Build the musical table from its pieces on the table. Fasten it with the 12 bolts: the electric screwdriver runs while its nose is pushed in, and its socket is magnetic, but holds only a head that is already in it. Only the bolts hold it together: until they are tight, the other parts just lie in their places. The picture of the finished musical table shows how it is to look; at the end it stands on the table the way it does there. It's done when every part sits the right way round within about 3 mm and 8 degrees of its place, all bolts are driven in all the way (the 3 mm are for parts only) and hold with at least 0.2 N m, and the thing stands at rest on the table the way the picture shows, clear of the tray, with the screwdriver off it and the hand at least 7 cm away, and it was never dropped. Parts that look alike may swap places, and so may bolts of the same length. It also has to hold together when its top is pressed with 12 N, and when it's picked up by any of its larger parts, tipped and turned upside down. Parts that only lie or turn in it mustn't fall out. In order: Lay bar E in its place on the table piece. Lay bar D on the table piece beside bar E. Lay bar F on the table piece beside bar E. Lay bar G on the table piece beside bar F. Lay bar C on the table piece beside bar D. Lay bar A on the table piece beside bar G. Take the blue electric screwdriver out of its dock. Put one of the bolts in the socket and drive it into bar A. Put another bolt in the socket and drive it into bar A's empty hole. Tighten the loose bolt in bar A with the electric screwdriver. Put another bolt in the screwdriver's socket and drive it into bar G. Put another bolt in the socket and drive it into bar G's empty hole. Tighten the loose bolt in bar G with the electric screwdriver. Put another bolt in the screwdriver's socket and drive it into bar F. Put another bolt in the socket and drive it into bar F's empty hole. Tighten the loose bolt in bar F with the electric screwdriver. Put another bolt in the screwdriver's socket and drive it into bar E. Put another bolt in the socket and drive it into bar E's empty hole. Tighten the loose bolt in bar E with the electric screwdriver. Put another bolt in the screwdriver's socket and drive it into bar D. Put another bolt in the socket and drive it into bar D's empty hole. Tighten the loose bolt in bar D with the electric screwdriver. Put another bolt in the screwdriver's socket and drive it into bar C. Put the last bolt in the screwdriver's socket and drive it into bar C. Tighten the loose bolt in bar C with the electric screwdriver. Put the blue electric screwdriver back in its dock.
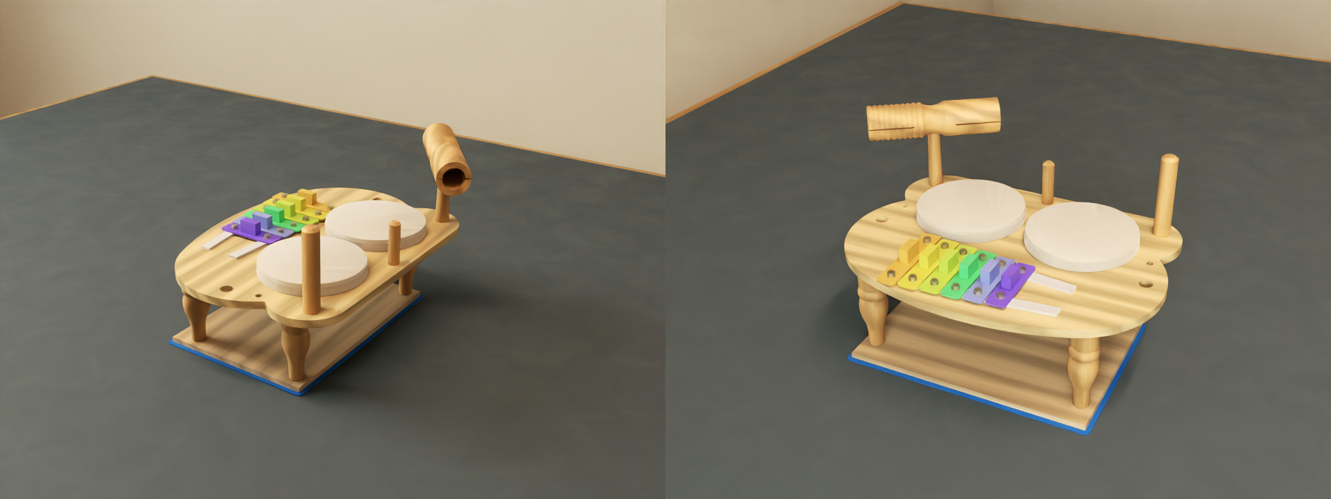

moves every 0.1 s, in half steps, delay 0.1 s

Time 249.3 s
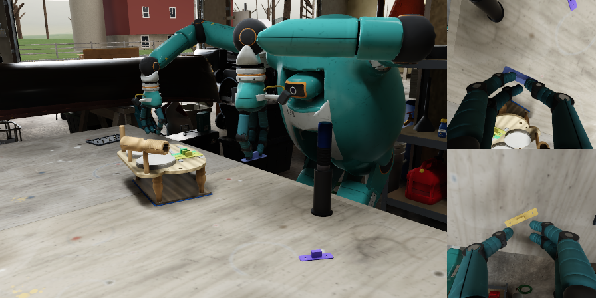C516 R434583618500600500424499564027t500477646i512522647m488522647e478495670 L510561461500600500451500413006t500513645i512484646m488496645e581506448

L436508578500512500500
L434508578500510502500
L432512581502510500500
L430498581500510502500
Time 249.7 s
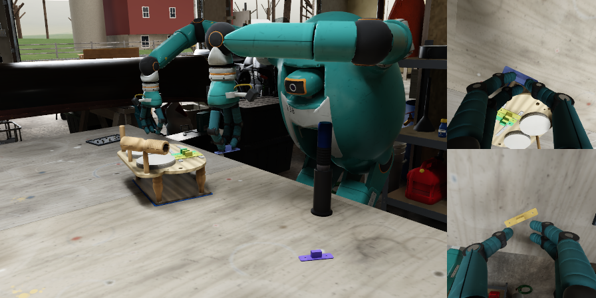C516 R434584618500600500424500564027t500477646i512522647m488522647e478494669 L495562479500600500444500417006t500513645i512484646m488496645e564507458

L436498580500512500500
L438498579500512500500
L436500580500510502500
L435502574500510502500
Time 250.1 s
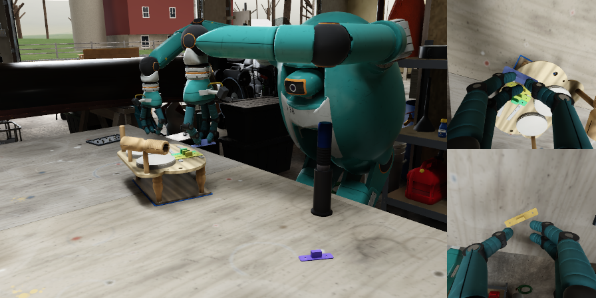C516 R434583618500600500424499564027t500477646i512522647m488522647e478494669 L481562497500600500437501423006t500513645i512484646m488496645e549507472

L438502565500510500500
L449508553498508502500
L467514537498506502500
L485516519
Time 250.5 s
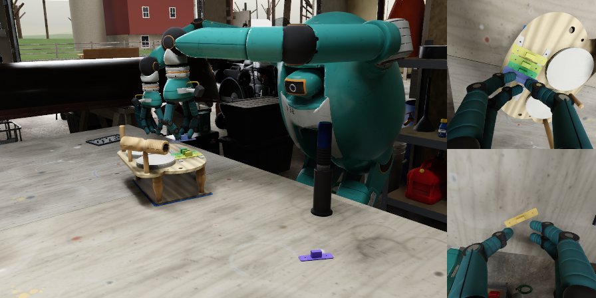C516 R434583618500600500424499564027t500477646i512522647m488522647e478494669 L469563510500600500432500427006t500513645i512484646m488496645e539508486

L495514507
L500510500
hold
hold
